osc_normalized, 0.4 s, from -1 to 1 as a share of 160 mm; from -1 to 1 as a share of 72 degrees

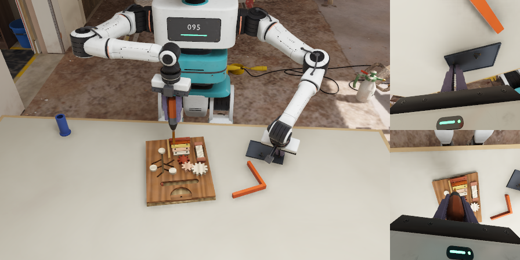R 394 -63 185, 0 -1 -100, 17 99 -1, 33. L 391 359 24, -50 20 -84, -38 -93 0, 6. Base. Camera 1364 77 975, -75 -4 -66, -6 100 0

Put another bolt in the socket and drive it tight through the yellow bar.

[-0.009, 0.002, -0.018, 0.000, 0.000, 0.000, 0.63, 0.002, 0.002, -0.039, 0.000, 0.000, 0.000, 0.87, 0.000, 0.000, 0.000]
